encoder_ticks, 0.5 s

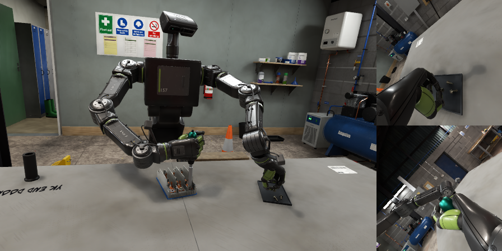R joints 60 20 -82 56 -2 63 151, 485 52 197, -67 74 9, 74 66 14, 0, tips 35 64 103, 20 38 68, 6 37 68, -9 32 64, -22 31 61. L joints 79 18 -111 43 73 -91 134, 585 307 19, -1 0 -100, 22 -98 0, 0, tips 18 -40 105, 19 -54 107, 7 -45 63, -10 -43 56, -22 -42 51. Torso joints 403. Base. Camera 1237 -176 441, -94 22 -25, 21 98 6
2728,2279,1114,2685,2021,2768,3767,0,35,64,103,20,38,68,6,37,68,-9,32,64,-22,31,61,2946,2251,785,2542,2873,1018,3573,0,18,-40,105,19,-54,107,7,-45,63,-10,-43,56,-22,-42,51,403,0,0,2048

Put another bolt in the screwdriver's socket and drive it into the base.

2730,2280,1114,2688,2020,2766,3767,0,34,64,102,20,46,54,5,45,55,-11,43,53,-22,40,50,2953,2258,787,2558,2873,1011,3577,0,20,-56,96,22,-39,96,7,-45,63,-10,-42,57,-21,-41,51,403,0,0,2048
